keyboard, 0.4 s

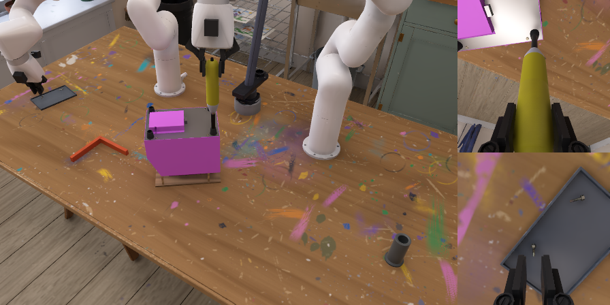R -726 869 1348, 4 97 26, 99 -1 -12, 14. L -38 530 923, -3 96 -29, 100 1 -5, 33. Camera 928, 0 66 75, 100 -1 0

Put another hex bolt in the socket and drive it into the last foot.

R> a1 f4 w1 k16 j2 x4 L> d1 s1 x33
